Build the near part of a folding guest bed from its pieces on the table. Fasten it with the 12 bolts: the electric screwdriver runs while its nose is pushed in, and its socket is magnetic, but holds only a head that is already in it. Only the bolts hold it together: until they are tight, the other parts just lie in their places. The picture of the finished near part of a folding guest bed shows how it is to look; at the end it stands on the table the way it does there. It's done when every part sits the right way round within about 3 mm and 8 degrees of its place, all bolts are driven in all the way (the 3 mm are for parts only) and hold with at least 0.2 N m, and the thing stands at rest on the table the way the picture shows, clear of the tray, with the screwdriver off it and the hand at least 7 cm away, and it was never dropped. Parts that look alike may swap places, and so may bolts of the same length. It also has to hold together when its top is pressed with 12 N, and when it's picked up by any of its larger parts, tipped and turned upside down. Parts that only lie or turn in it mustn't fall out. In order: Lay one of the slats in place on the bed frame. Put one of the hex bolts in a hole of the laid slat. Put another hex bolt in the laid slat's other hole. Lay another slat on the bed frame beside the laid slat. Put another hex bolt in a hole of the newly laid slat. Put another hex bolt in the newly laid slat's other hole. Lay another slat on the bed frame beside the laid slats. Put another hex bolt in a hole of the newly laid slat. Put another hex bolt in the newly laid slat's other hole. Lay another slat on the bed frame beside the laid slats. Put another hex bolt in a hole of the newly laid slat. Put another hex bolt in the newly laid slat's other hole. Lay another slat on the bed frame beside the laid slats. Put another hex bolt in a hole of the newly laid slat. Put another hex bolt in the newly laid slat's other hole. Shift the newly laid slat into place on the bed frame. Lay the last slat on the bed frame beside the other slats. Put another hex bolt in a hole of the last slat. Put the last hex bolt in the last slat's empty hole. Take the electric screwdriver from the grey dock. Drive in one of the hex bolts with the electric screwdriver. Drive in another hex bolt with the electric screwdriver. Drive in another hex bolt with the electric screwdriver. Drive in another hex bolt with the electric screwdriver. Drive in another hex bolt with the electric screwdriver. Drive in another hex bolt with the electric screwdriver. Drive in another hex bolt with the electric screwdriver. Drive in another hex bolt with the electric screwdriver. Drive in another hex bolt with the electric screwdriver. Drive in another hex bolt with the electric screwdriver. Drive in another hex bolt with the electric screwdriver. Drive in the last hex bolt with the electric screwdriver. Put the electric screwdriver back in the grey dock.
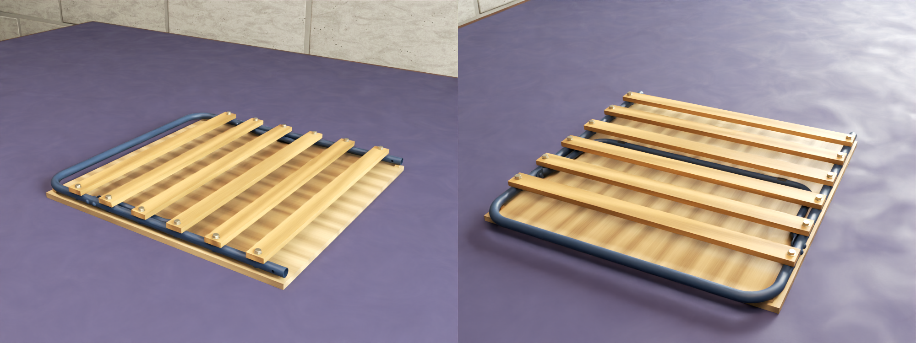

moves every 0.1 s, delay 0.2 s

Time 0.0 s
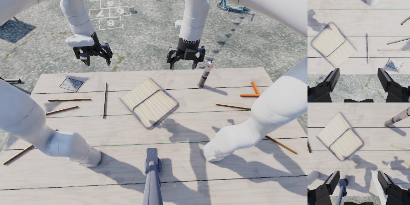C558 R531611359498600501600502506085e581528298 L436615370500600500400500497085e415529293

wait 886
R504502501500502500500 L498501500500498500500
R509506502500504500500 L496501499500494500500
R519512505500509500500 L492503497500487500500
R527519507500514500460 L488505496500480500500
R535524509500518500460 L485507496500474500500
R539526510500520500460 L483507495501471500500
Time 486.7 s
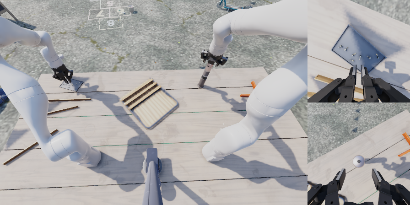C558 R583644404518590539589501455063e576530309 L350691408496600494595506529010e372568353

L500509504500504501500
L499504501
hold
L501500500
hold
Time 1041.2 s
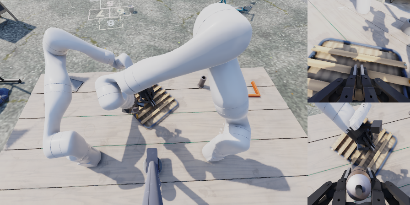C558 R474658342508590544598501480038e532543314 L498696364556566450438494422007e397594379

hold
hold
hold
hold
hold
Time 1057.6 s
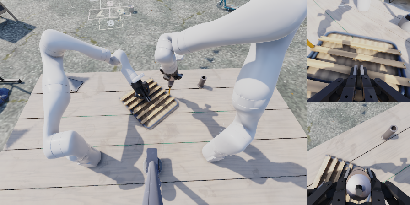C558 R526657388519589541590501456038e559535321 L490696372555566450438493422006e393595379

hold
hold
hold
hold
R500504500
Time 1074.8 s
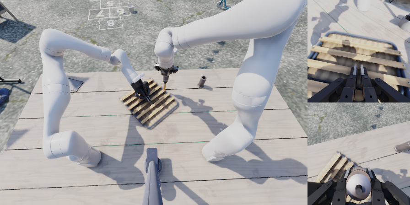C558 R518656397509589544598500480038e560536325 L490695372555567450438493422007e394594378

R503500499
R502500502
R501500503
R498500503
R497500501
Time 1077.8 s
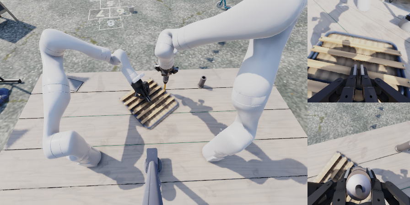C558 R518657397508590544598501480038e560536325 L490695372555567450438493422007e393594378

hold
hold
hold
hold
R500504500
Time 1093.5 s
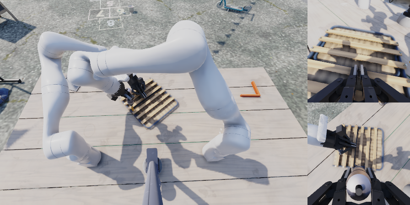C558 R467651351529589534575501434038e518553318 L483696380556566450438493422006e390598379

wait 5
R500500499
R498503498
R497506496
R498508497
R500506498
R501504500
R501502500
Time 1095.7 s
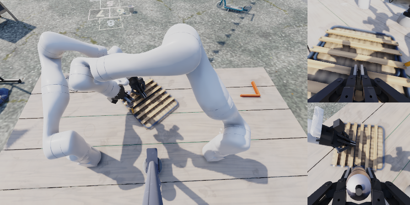C558 R466656350530589534575501434038e516555318 L483696380555566450438493422006e390598379

R501504500
R501502500
R501499500
R501497500
hold
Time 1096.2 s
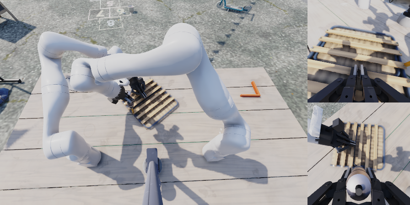C558 R467656350529589534575501434038e517555318 L483696380556566450438493422006e390598379

R500497500
hold
R500498500
R500498501
hold
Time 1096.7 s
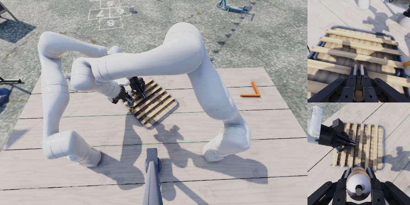C558 R467656350529589534575501434038e517554318 L483696380556566450438493422006e390598379

R499499500
R498499499
R500500498
R502500498
R503500500
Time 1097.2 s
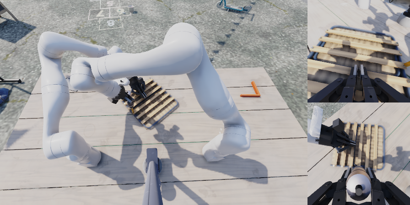C558 R467656350529589534575501434038e516555318 L483696380556566450438493422006e390598379

R501500502
R499500503
R498500502
R498500500
R498500498
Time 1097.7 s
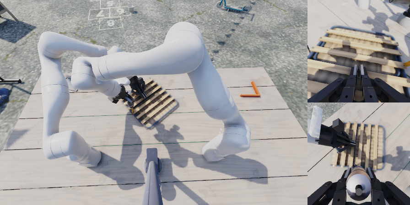C558 R467656351529590533575500434038e517555318 L483696380556566450438493422006e390598379

R500500497
R502500497
R504500499
R503500501
R501500501
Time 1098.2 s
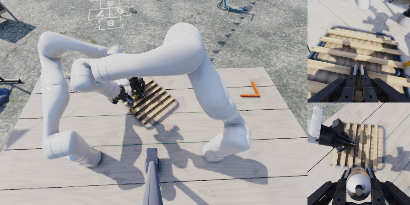C558 R467656350528589535575502434038e517554317 L483696380556566450438493422006e390598379

R499500501
hold
R499500500
hold
hold
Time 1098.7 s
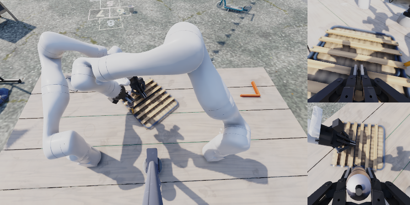C558 R467656350529590534575501434038e517554318 L483696380556566450438493422006e390598379

hold
hold
hold
hold
hold
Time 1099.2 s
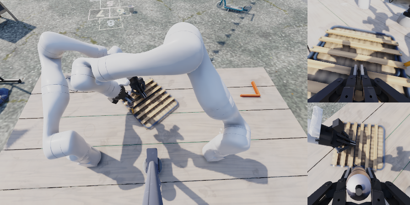C558 R467656350529589534575501434038e517554318 L483696380556566450438493422006e390598379

hold
hold
hold
hold
hold
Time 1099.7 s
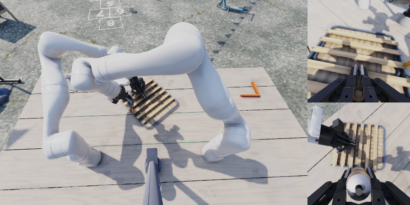C558 R467656350529589534575501434038e517554318 L483696380556566450438493422006e390598379

R500502499
R500503499
R500505499
R500505500
R500505500
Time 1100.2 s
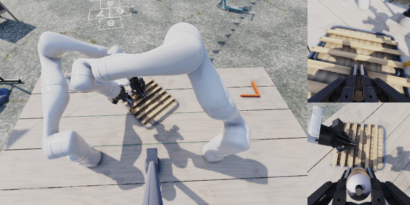C558 R467657350529589535575502434038e517554318 L483696380556566450438493422006e390598379

hold
hold
R500504500
hold
R500504500
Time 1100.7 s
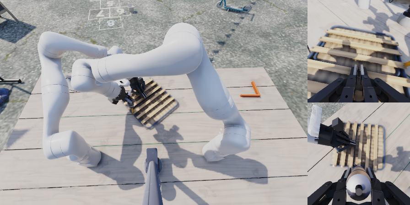C558 R467657350529589535575501434038e517555318 L483696380556566450438493422006e390598379

hold
R500504500
hold
hold
R501504500
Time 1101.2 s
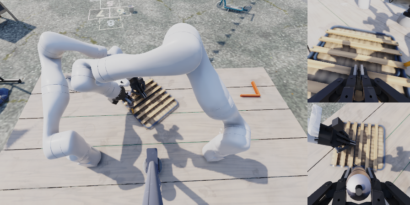C558 R467657350529589534575501434038e516555318 L483696380556566450438493422006e390598379

hold
R501504500
hold
hold
hold
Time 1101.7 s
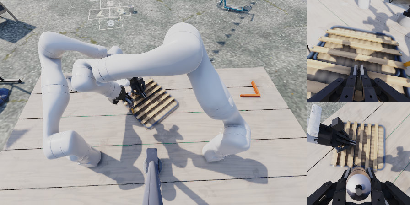C558 R467657350529589534575501434038e517555318 L483696380556566450438493422006e390598379

hold
hold
hold
R500504500
hold
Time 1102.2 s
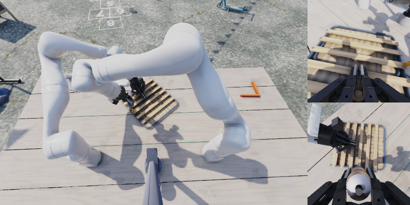C558 R467658350529589534575501434038e517555318 L483696380556566450438493422006e390598379

hold
hold
hold
hold
hold
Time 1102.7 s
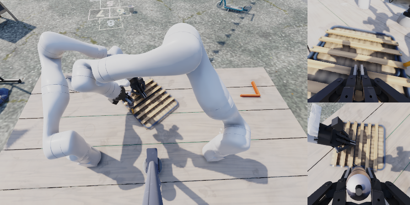C558 R467658350529589534575501434038e516555318 L483696380555566450438493422006e390598379

hold
hold
R501504500
hold
hold
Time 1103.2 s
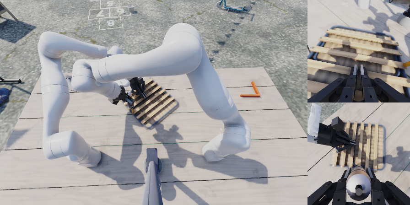C558 R467658350529589534575501434038e516555318 L483696380556566450438493422006e390598379

hold
R500504500
hold
R500504499
hold
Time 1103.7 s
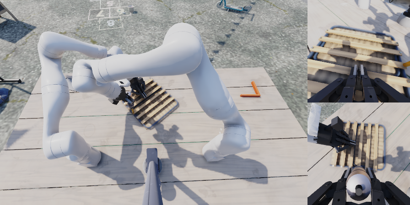C558 R467658350529589534575501434038e516555318 L483696380556566450438493422006e390598379

hold
R500504500
hold
hold
hold
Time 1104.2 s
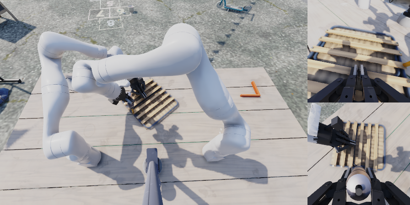C558 R467658350529589535575501434038e516555318 L483696380556566450438493422006e390598379

hold
hold
hold
hold
hold
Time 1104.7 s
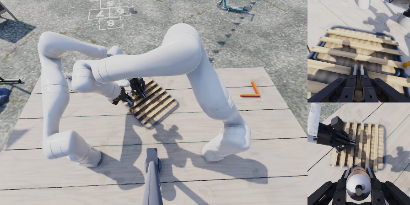C558 R467658350529589535575501434038e516555318 L483696380555566450438493422006e390598379

hold
hold
hold
hold
hold
